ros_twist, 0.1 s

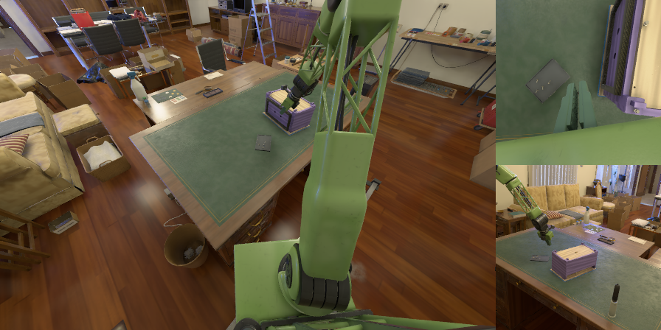R 874 -89 172, 33 27 -90, 73 -68 6, 6. Base. Head -5 50. Camera 16 188 737, 64 -6 -77, -9 -100 0

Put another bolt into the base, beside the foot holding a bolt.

twist: {linear: {x: 0.047, y: -0.060, z: 0.034}, angular: {x: -0.37, y: 0.39, z: 0.28}}
gripper: {position: 0.000}
cmd_vel: {linear: {x: 0.000, y: 0.000}, angular: {z: 0.00}}
head: {pan: 0.00, tilt: 0.00}
